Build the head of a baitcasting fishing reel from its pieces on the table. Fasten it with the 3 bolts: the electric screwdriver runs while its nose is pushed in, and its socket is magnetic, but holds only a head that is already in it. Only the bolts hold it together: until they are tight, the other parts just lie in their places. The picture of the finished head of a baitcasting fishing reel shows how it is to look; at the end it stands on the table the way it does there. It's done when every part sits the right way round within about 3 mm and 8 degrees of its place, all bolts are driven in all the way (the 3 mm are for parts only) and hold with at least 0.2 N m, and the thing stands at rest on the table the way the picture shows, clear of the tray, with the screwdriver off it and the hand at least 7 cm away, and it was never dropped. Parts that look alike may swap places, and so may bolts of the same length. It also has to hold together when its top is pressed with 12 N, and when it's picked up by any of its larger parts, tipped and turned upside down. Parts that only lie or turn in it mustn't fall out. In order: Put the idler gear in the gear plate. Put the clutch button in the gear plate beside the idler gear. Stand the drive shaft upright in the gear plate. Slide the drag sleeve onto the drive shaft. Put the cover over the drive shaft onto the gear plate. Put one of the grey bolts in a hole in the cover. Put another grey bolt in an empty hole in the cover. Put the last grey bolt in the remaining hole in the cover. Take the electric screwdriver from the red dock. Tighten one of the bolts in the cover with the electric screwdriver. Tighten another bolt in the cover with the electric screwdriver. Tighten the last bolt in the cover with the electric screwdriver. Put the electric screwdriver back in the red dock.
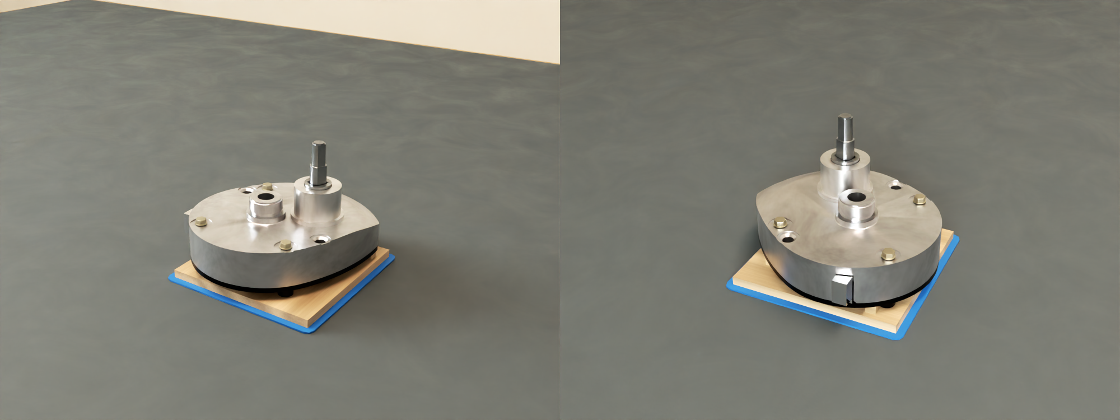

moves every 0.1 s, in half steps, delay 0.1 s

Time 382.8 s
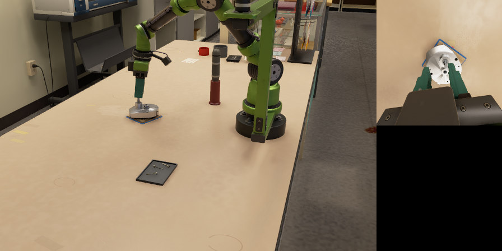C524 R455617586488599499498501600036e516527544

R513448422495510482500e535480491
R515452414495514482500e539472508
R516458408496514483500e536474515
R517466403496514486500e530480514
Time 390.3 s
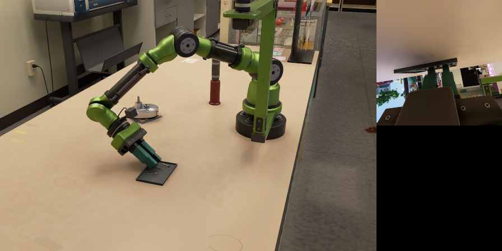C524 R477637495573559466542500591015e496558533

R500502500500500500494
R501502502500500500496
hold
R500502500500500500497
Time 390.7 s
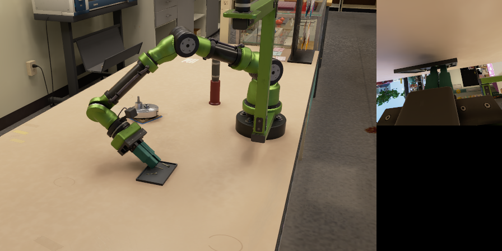C524 R477637495573559466542500591007e496558533

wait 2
R500500500
R500496500
R500486500
R500474500
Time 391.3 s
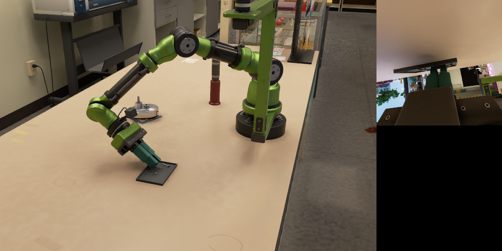C524 R477637495574559466542500591006e496558533

R497470499
R498474501
R500480500
R500490500
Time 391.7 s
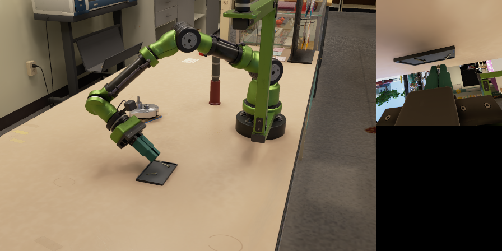C524 R477631495573559466542500591006e497554534

hold
hold
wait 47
R501498502
R501490504503502501500
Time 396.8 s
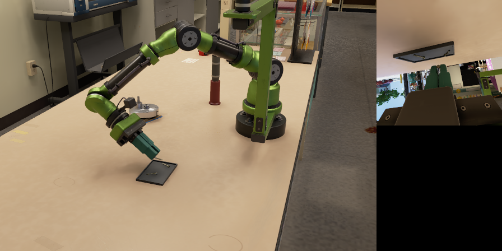C524 R477630495573559466542500591006e497554534

R498482511506502501500
R494472523509504503500
R492462539514506507500
R491454552519508511500
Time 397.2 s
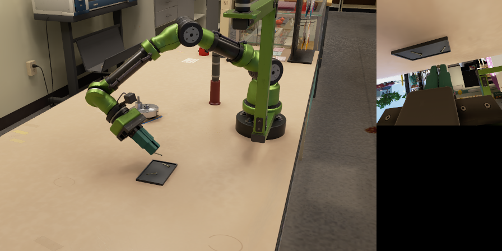C524 R477626498572561467544497590006e499550535

R488454563522510512500
R487462571526512514500
R485470576528514517500
R485478579529514519500e538458504
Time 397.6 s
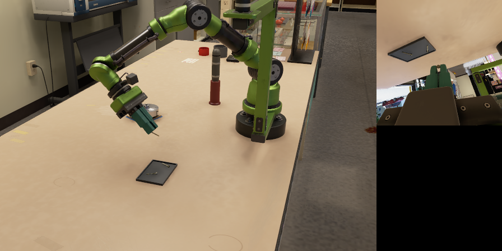C524 R474617512563573473552487585006e506538539

R483484580530516521500
R482490581529518522500
R483496583529518522500
R483500583528518525500
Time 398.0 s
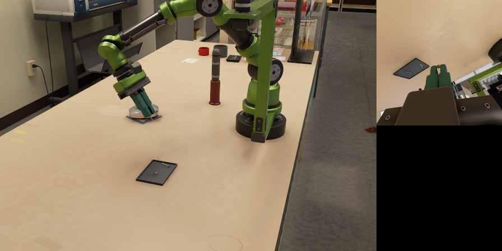C524 R470613530547587483565479573006e514530541

R482504581526518526500
R482506581525520527500
R483508583523520528500
R483512583522520526500
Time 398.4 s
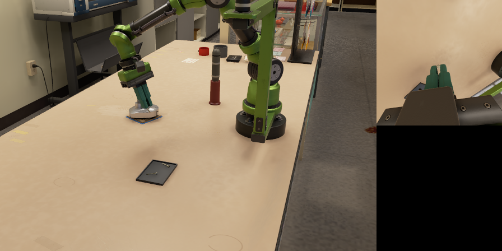C524 R467613548528596496579479558006e520524542

R483514583521522525500
R482514581518522527500
R484516578516520525500
R486522566514516522500
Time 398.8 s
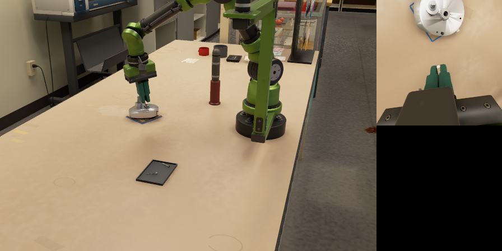C524 R463616567508599508590489541006e524522544

R489526553509514518500e492506495
R492526536505510511500
R495526522504504507500
R498520511502502503500
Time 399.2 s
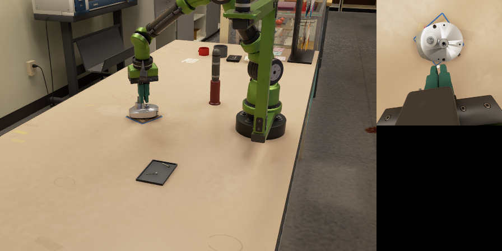C524 R460622578497599515595499531006e522522544

R499514503
hold
hold
hold
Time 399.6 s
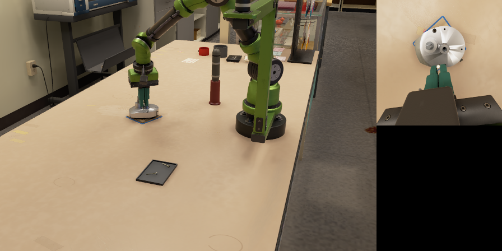C524 R460625580495599516595500530006e520524544

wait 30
R500504500
R500508500
R500508500
R500504500
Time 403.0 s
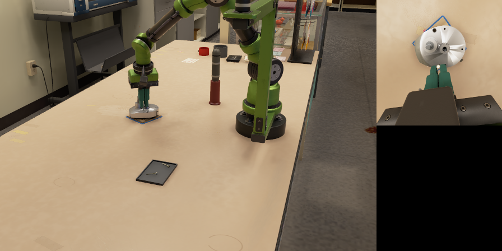C524 R460626580495599516595500530006e520524544

R500502500
R498502501
R499502503
R499502503
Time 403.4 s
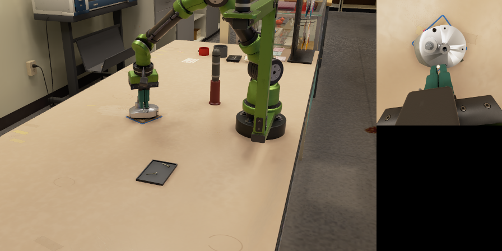C524 R460626580495599516595500530006e520524544

R499500503
R499500503
R499500503
R499502503503500501500
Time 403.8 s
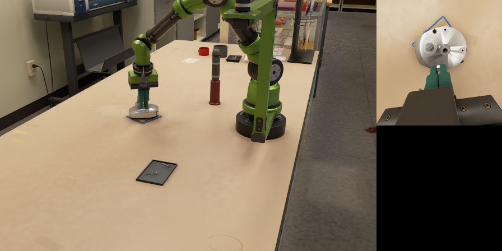C524 R460626580495599516595500530006e519524544

R500502500515500505500
R502502496527500509500e516504459
R503504493530500509500e516506456
R503504493530500509500e515510457
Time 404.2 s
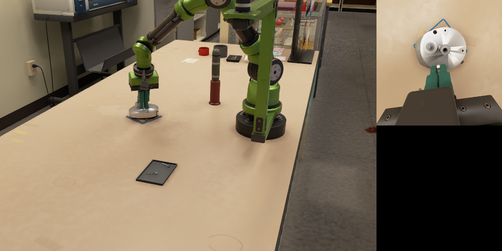C524 R460627580492596526595500530006e521525539

R502504496530500509500e512506468
R502504496524500508500e509502485
R502504496516500506500e504500495
R501502497510500505500e502500499
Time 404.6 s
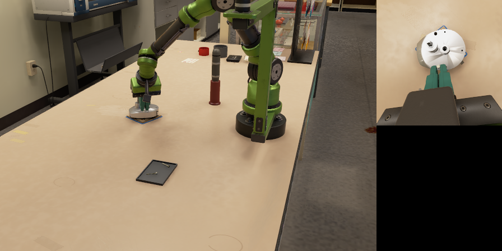C524 R460627579486588546595500530006e524526533

hold
hold
hold
hold
hold
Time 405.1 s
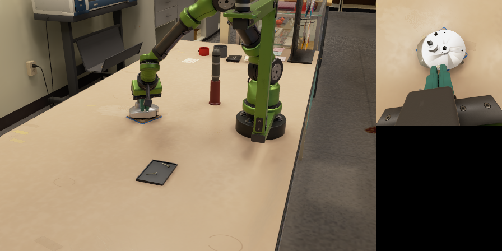C524 R460628579484585550595500530006e524526532

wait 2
R499504498
R501506497e494500506
R501508497
R500508500e494500509
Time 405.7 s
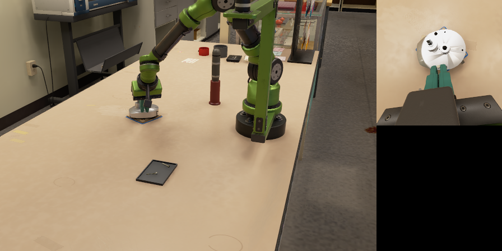C524 R460629578484585550595500530006e523526533

R500510500
R500510500e493500507
R502510499
R500508500500500500510e494500506
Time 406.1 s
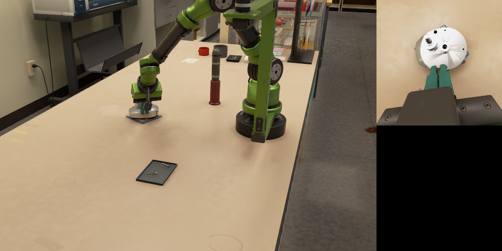C524 R460631578484585550595500530006e522526534

hold
hold
hold
R500498500
R500490500
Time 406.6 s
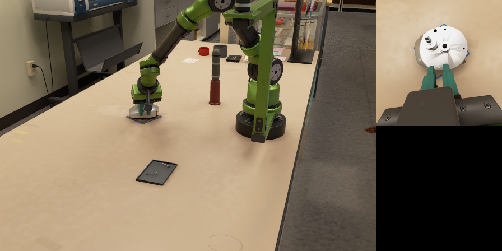C524 R460632578484585550595500530016e521526535

R500478500500500500509e510486520
R500460500e520474535
R500448500500500500505e526470540
R499452498e524474537
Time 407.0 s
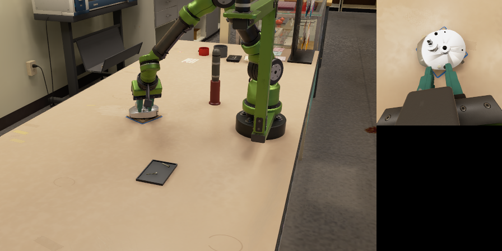C524 R460626578484585550595500530025e524523539

R500466500
R501484502
hold
hold
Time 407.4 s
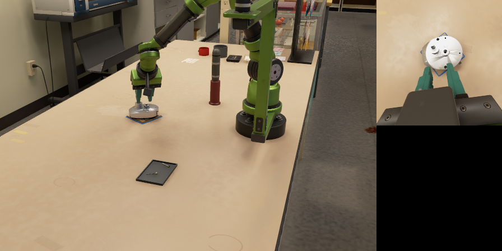C524 R460619578484585550595500530030e528519544

R500500500
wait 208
R501498497501498497500
R502498492502492496500
R503496483505482492500
R505492475507474488500e512492514
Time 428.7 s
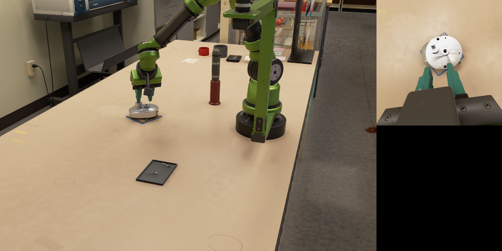C524 R461619578484585550595499533030e529519544

R508490468509464485504
R511490459510456479500
R513492454514450477500e515492509
R514492452514450477500
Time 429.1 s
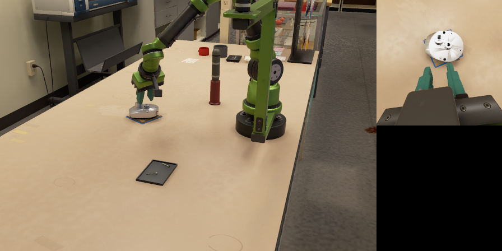C524 R462617572481584551584487552030e532517546

R514490452515450476500
R512490449515448476500e509496503
R513492451517450475500
R514494452517450475500
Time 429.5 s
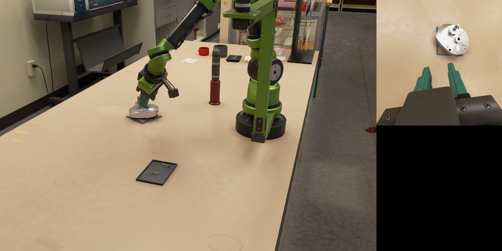C524 R465614559475582552549465580034e535515547

R513494451517450475500e504498499
R514494452517452475500
R514494452520452475500
R513496451520450475500
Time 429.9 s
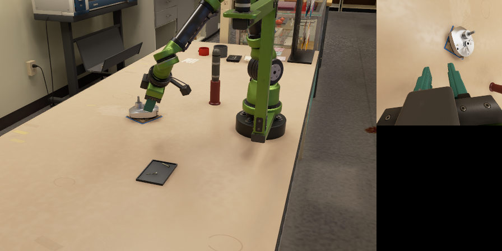C524 R468613549471580553509448585034e536515546

R514496452520450475500e494502499
R514498452521452474500
R514500452521454474500
R516502451521452474500e492506488
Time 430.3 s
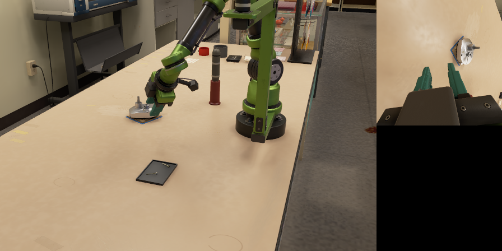C524 R471612538466578553467437571034e535516545

R515502454523452473500
R513504454524454475500
R514506452524454475500e481512486
R517508453524454475500
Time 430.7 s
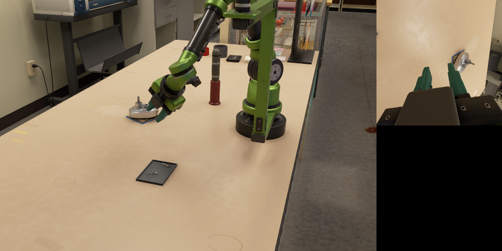C524 R475613527462575554433437541034e534517541

R515510454524454475500e481514482
R514514452526454474500e474520481
R515516454526456474500
R517518453526456474500e472526475
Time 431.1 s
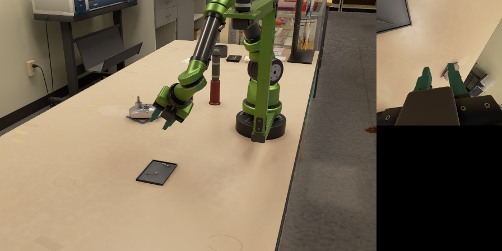C524 R478615517458573554414449502034e529521538

R517522453527456475500
R516528456527458475500e469534470
R515532454527458475500e464540471
R513538458528460477500e463546469
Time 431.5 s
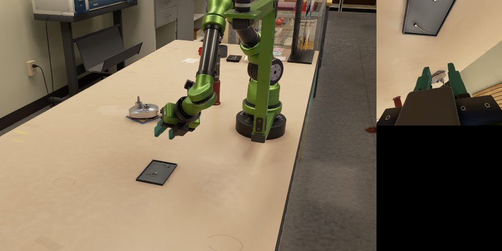C524 R482620506454570554412470464034e523527531

R514538462525464479500e466546470
R512536471520472482500e472542475
R507530478516480487500
R506524484509486492500e486526485
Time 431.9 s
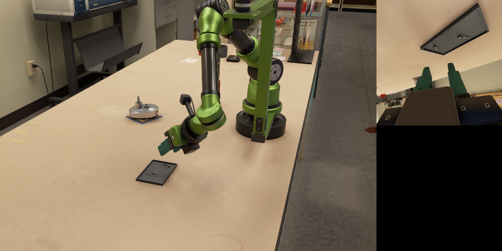C524 R485628498451568554422493438034e515537525

R503514491504492495500
hold
hold
hold
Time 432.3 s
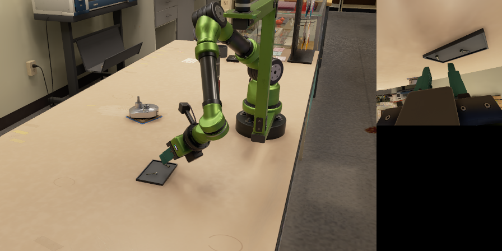C524 R486631496450567554427500432034e513541523

hold
R500502500
hold
R500500500
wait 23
R500502500
R498504501500500500493
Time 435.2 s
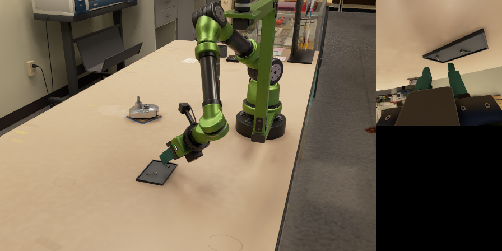C524 R486631496450567554427500432034e513541523

R498506501
R498510504500498500492
R498512504
R497512502500500500492
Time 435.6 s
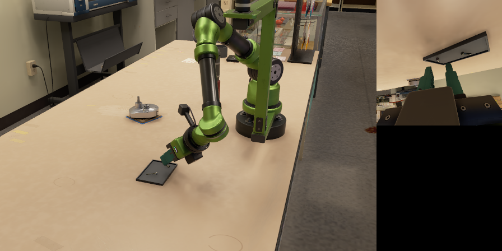C524 R485633496449567554427500432026e513541523

R497512502
R498512504500500500497
R496512505
R496512505
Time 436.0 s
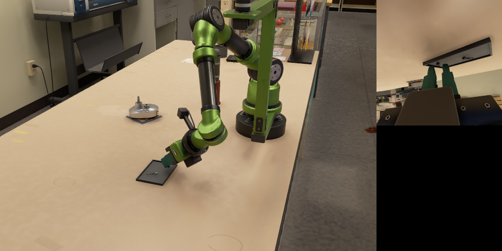C524 R485636497449567554427500432015e512543522

R498510504
R498506501
hold
hold
